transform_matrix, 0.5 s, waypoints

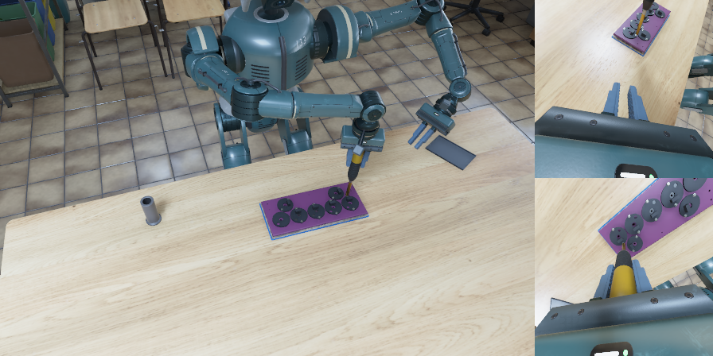R 423 133 184, -1 0 -100, -42 -91 0, 30. L 359 386 125, 25 -71 -66, -94 -34 0, 15. Base. Camera 1074 -352 1031, -61 20 -77, 31 95 1
right matrix: 0.907 -0.420 -0.006 0.423 -0.420 -0.908 0.003 0.133 -0.007 0.000 -1.000 0.184; gripper: 0.030
left matrix: 0.224 -0.941 0.254 0.359 -0.620 -0.339 -0.708 0.386 0.752 0.001 -0.659 0.125; gripper: 0.015
base: 0.000 0.000 0.000

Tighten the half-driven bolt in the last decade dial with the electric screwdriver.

right matrix: 0.908 -0.420 -0.005 0.423 -0.420 -0.908 0.002 0.133 -0.005 0.000 -1.000 0.174; gripper: 0.000
left matrix: 0.224 -0.941 0.254 0.359 -0.621 -0.339 -0.707 0.386 0.751 0.001 -0.660 0.125
